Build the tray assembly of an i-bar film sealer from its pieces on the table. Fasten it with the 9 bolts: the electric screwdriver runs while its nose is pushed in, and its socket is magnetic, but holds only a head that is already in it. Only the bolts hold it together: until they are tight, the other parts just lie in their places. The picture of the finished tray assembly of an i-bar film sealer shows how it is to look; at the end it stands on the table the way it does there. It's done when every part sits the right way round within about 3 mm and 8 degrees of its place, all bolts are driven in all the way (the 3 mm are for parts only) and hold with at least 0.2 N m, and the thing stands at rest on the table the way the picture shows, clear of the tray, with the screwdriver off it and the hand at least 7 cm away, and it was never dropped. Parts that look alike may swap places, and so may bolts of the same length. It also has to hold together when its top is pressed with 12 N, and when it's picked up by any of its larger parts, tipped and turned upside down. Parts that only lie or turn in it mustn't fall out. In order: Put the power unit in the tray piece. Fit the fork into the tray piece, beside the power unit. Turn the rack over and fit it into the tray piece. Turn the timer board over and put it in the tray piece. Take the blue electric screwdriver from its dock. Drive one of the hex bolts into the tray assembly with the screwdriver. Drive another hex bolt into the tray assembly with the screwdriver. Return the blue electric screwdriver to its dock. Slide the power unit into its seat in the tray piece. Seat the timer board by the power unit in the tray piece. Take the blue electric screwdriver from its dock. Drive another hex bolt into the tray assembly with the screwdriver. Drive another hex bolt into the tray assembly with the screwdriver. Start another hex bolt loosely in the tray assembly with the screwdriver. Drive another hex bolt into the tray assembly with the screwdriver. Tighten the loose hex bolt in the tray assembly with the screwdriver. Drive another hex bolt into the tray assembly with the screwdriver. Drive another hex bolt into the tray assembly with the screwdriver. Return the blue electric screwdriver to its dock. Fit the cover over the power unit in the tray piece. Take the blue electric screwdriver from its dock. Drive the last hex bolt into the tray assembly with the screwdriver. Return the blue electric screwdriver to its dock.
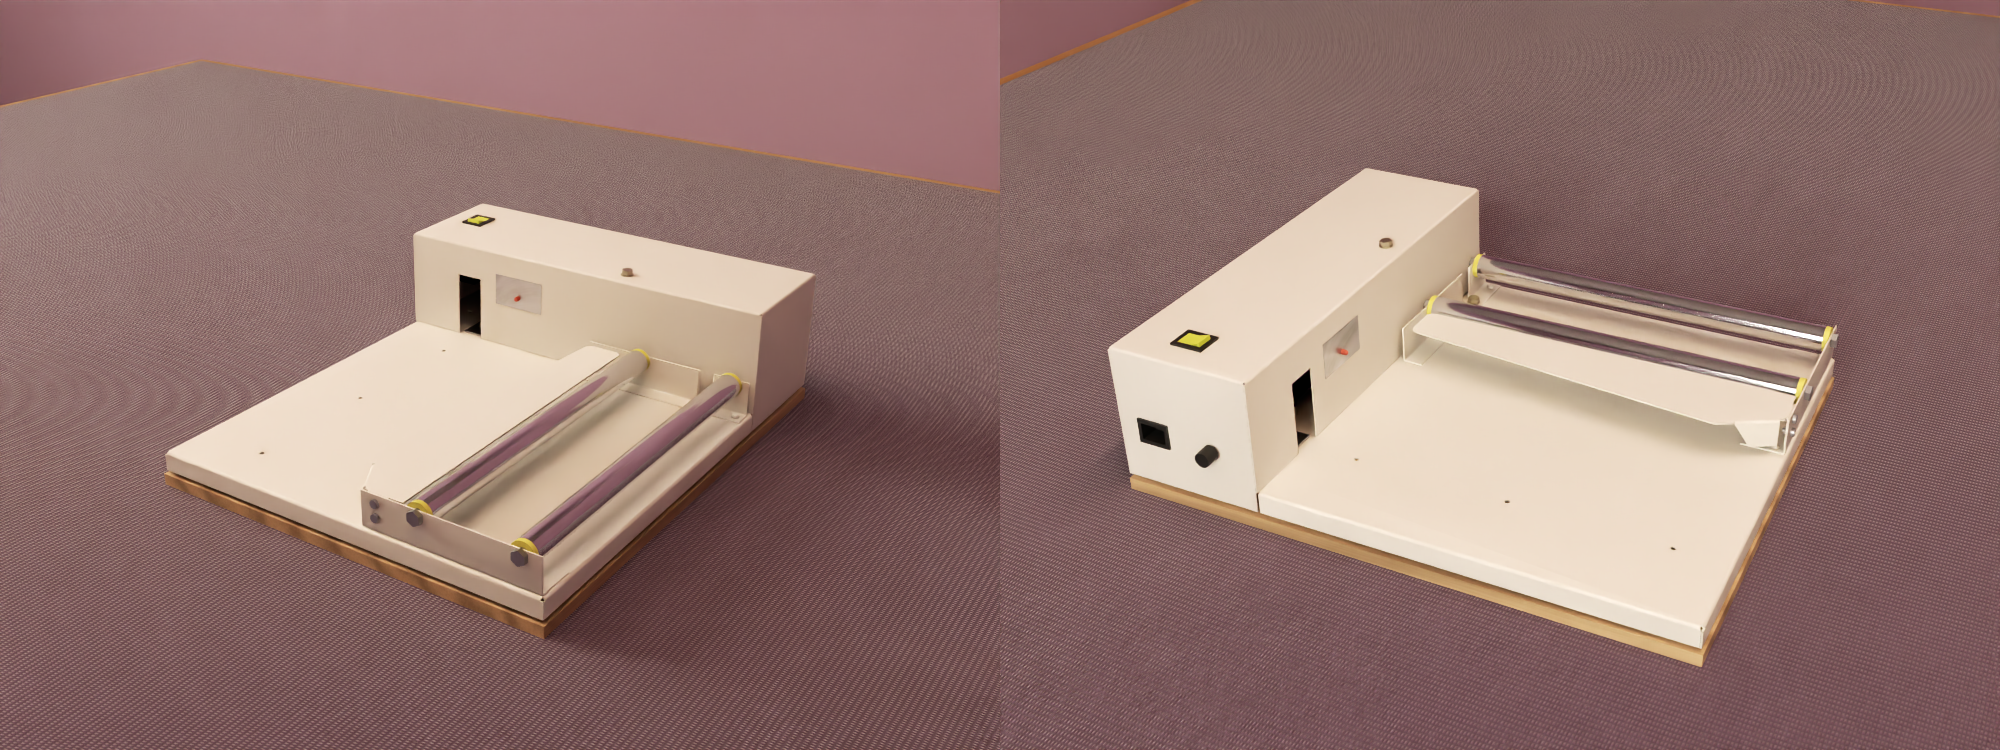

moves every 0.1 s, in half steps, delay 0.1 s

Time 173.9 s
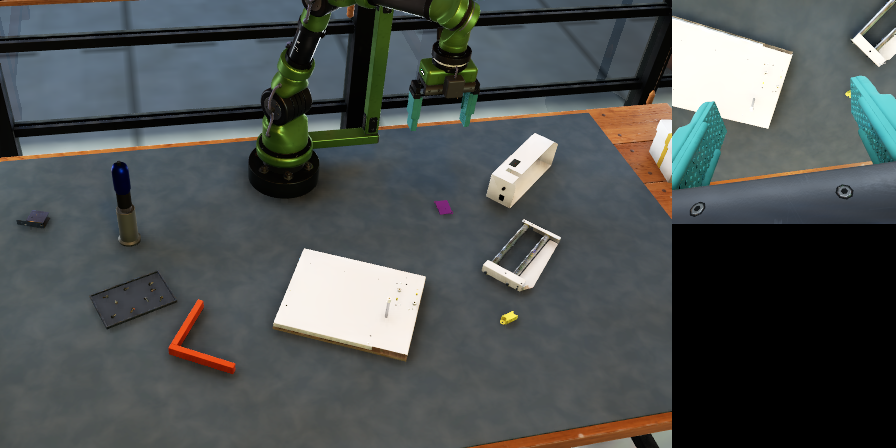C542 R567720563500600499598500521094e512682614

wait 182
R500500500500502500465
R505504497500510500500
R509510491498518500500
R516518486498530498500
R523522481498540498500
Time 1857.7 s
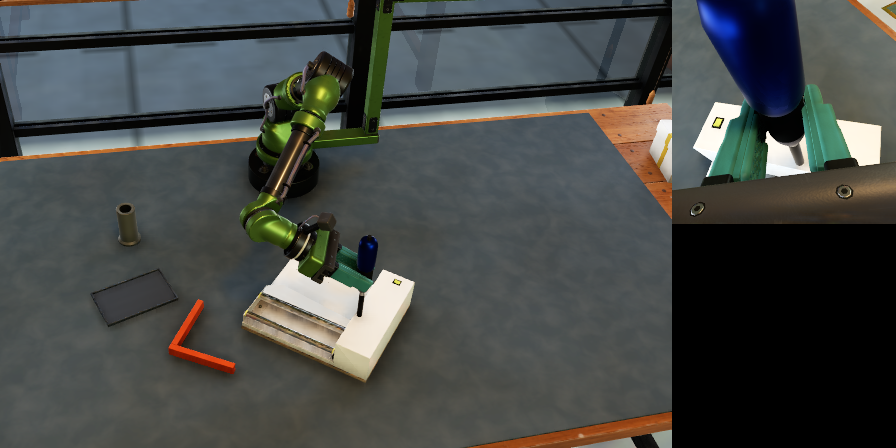C542 R537766505588547488487500401029e514704575

hold
hold
hold
hold
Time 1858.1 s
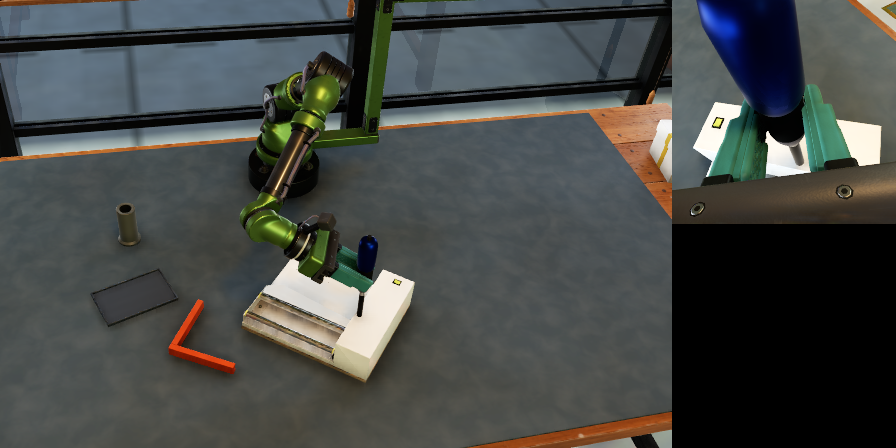C542 R537766505588547488487500401029e514704575

hold
hold
hold
hold
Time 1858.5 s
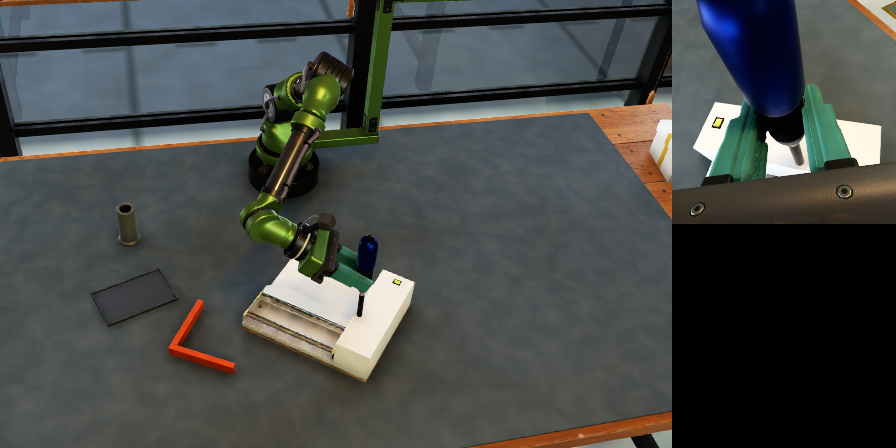C542 R537766505588547488487500401029e514704575

hold
hold
hold
hold
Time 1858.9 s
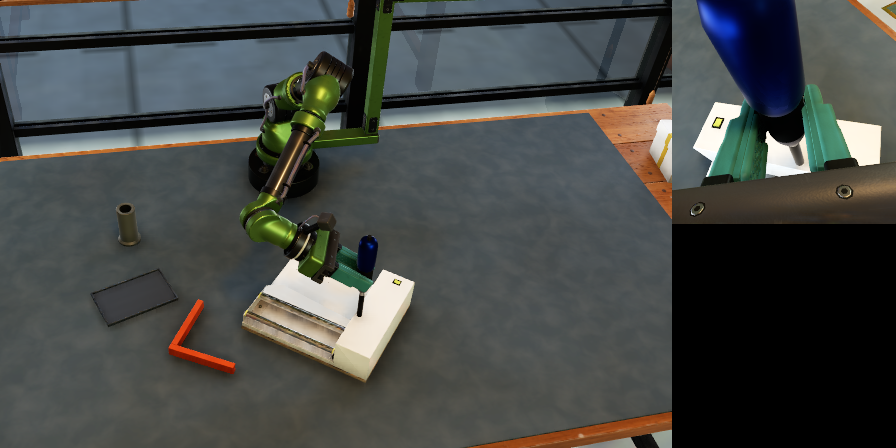C542 R537766505588547488487500401029e514704575

hold
hold
hold
hold
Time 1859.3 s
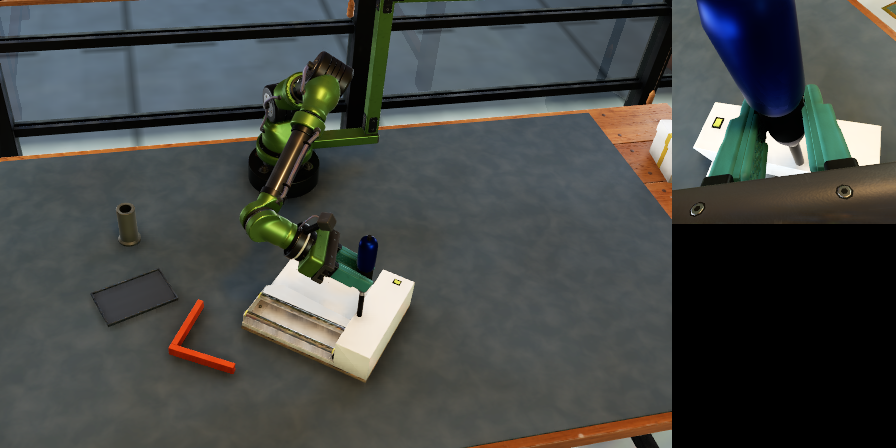C542 R537766505588547488487500401029e514704575

hold
hold
hold
hold
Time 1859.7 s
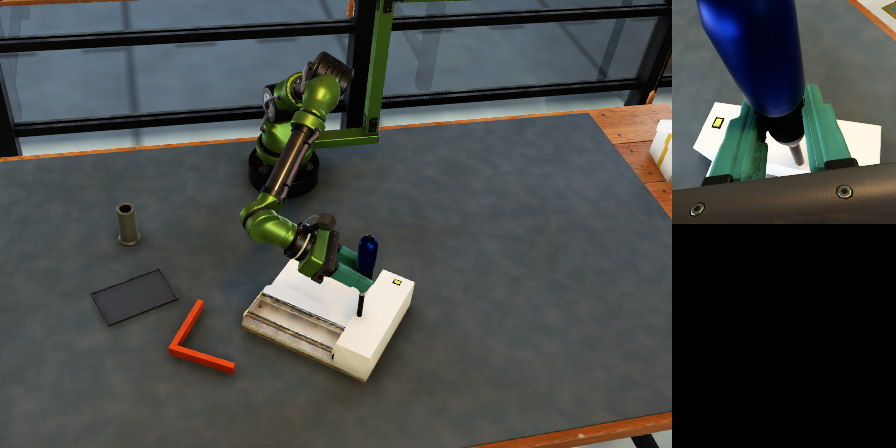C542 R537766505588547488487500401029e514704575

hold
hold
hold
hold
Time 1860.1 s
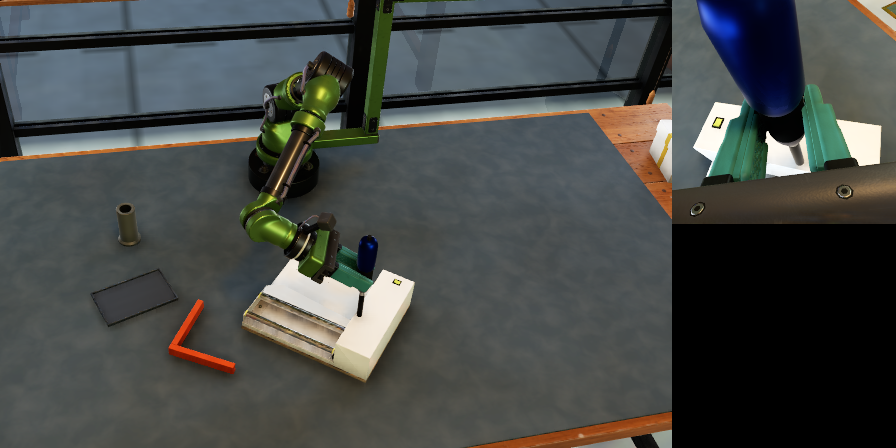C542 R537766505588547488487500401029e514704575

hold
hold
hold
hold
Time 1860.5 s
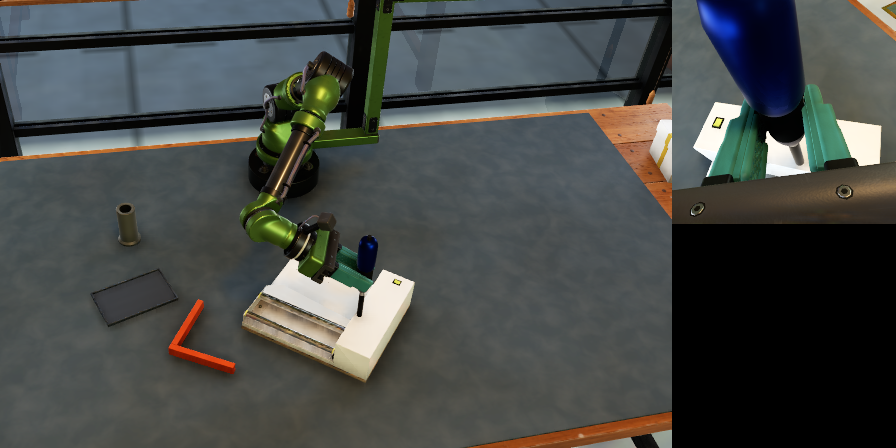C542 R537766505588547488487500401029e514704575

hold
hold
hold
hold
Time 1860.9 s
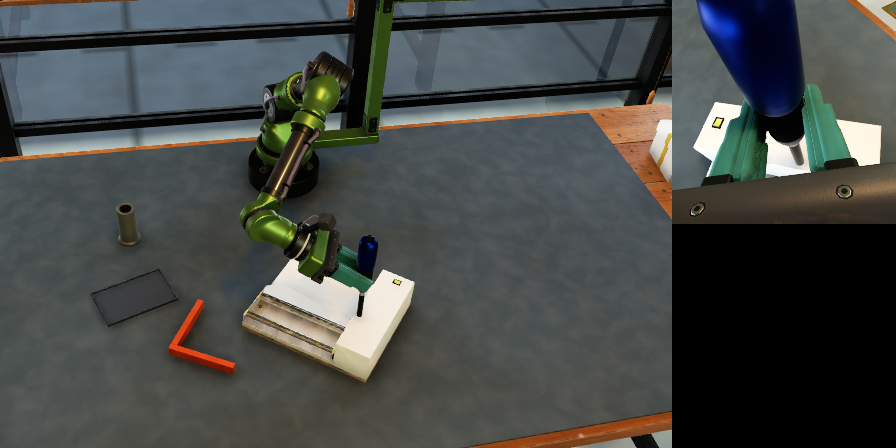C542 R537766505588547488487500401029e514704575

hold
hold
hold
hold
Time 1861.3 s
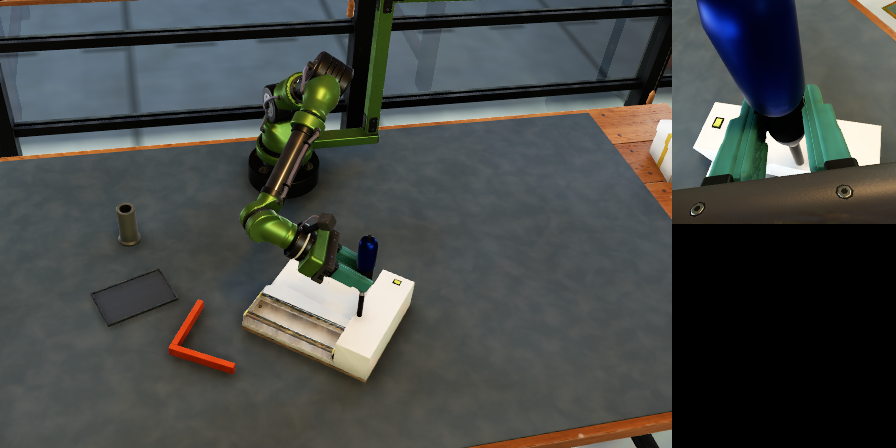C542 R537766505588547488487500401029e514704575

hold
hold
R498504502
R498506502
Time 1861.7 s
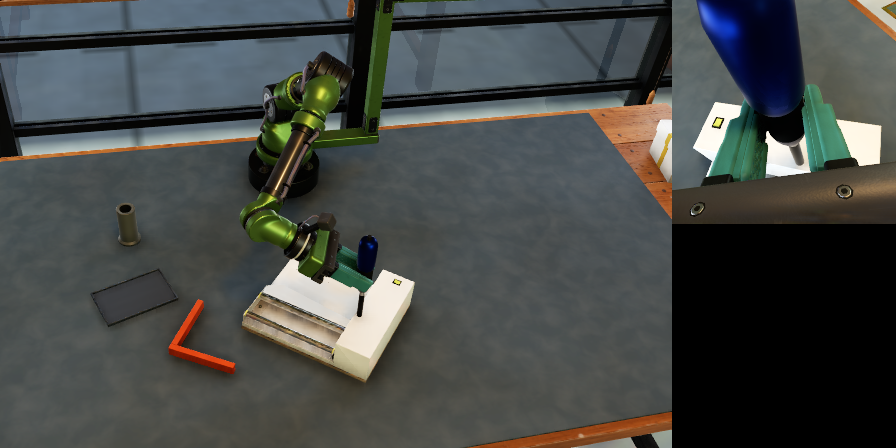C542 R537766505588547488487500401029e514704575

R498508502
R498510502
R498510502
R498510502
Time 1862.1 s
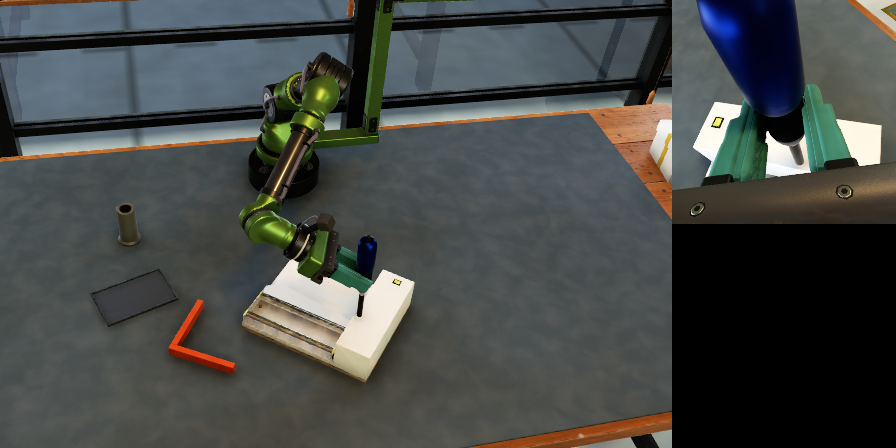C542 R537766505588546488487499401029e514705575

hold
hold
hold
hold
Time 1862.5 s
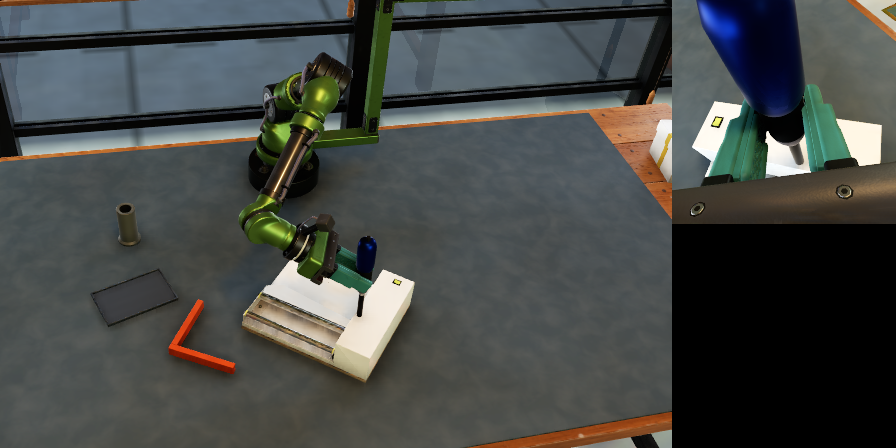C542 R537766505588546488487499401029e514705575

hold
R500510502
hold
hold
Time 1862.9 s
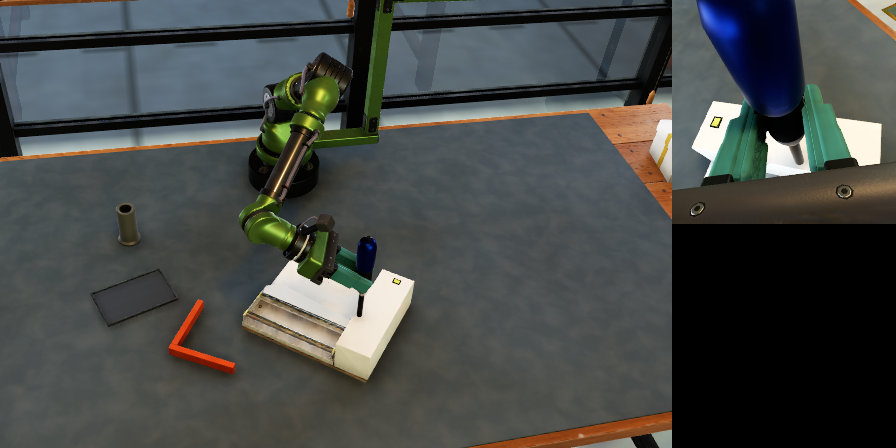C542 R537767505588546489488499401030e514705574

R498508502
hold
hold
hold
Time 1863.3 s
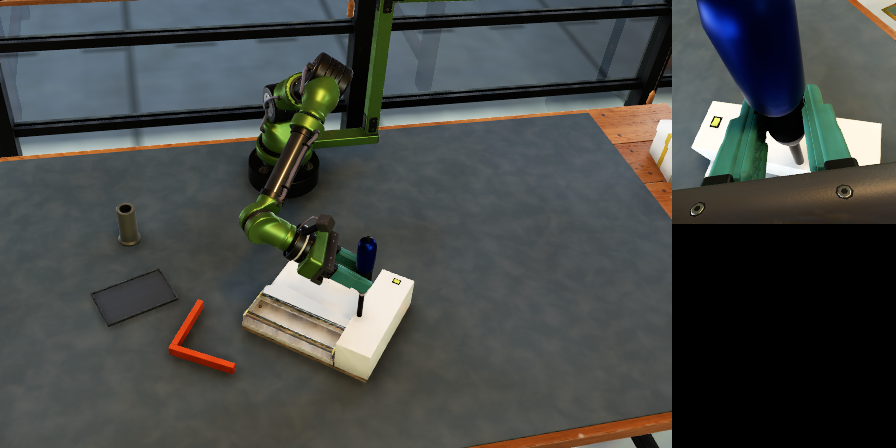C542 R537767505588546488487499401029e514705574

hold
hold
hold
hold
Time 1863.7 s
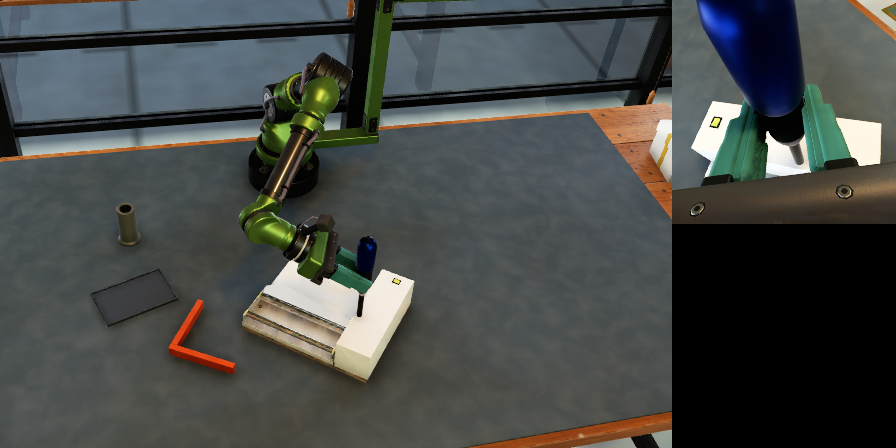C542 R537767505588546488487499401029e514705574

hold
R498506502
R500504500
R500502500
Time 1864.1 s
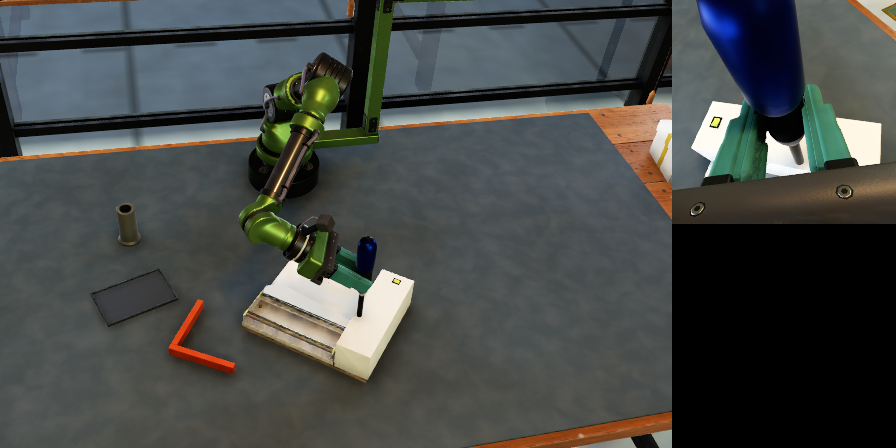C542 R537766505588546488487499401029e514705575

R500500502
R500500502
hold
hold
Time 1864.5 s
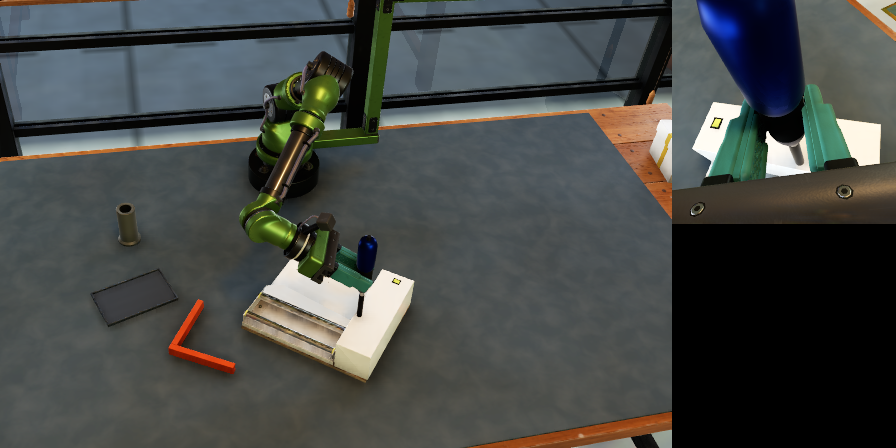C542 R537766505588546488487499401029e514704575

hold
hold
hold
hold
